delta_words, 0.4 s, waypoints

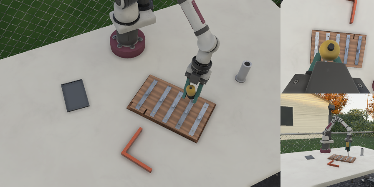R 189 940 618, -14 96 -24, -87 0 50, 32. Camera 1071, 0 83 56, 100 0 0

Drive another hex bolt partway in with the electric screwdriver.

R right 9 up 7 away 16 tipnear 7 tipleft 4 close 32
